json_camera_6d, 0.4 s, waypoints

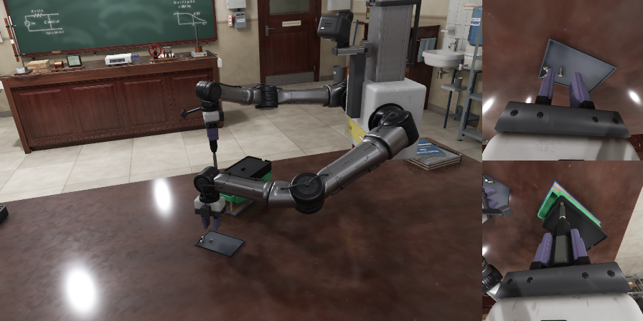R -110 -98 1415, 6 91 41, -20 -39 90, 29. L -102 223 1272, 4 92 39, 95 8 -30, 28. Base. Camera 779, -6 -91 -41
{"right": {"position": [-0.110, -0.098, 1.415], "rotation": [-0.978, 0.137, -0.155, -0.197, -0.390, 0.900], "gripper": 0.029}, "left": {"position": [-0.102, 0.223, 1.272], "rotation": [0.311, -0.388, 0.868, 0.949, 0.084, -0.303], "gripper": 0.028}, "base": [0.000, 0.000, 0.000]}

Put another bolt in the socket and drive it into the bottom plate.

{"right": {"position": [-0.110, -0.098, 1.415], "rotation": [-0.978, 0.136, -0.155, -0.197, -0.391, 0.899], "gripper": 0.000}, "left": {"position": [-0.102, 0.234, 1.278], "rotation": [0.311, -0.387, 0.868, 0.949, 0.079, -0.305], "gripper": 0.037}, "base": [0.000, 0.000, 0.000]}
